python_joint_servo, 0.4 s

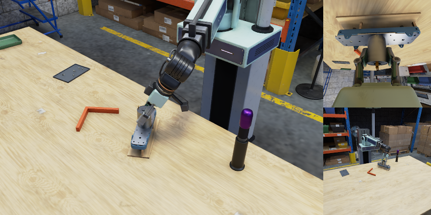R joints -23 81 22 22 -32 -76 85, 574 96 92, 29 -43 -86, 83 56 0, 47. Torso joints 640. Base. Camera 1170 742 753, -59 -56 -58, -69 73 0
arm.servo_j([-0.397, 1.406, 0.022, 0.022, -0.552, -1.331, 1.484])
arm.gripper.move(0.047)
torso.move(0.640)
base.move(0.000, 0.000, 0.000)

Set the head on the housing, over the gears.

arm.servo_j([-0.400, 1.410, 0.023, 0.023, -0.553, -1.335, 1.485])
arm.gripper.move(0.037)
